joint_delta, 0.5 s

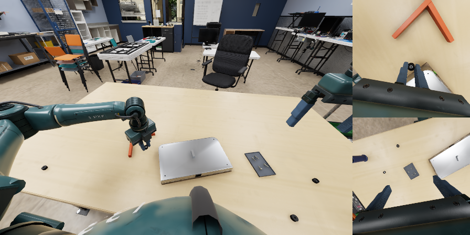R joints -19 130 29 110 -53 82 -146, 391 -308 313, 0 0 -100, 0 100 0, 110. L joints 78 53 -89 115 -101 85 119, 400 206 82, -1 0 -100, 82 -57 -1, 18. Torso joints 348. Base. Head 10 41. Camera 112 15 524, 74 13 -66, 17 -98 0

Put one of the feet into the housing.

R498499499503498496502500 L500357490403490497446496 T503 E499500
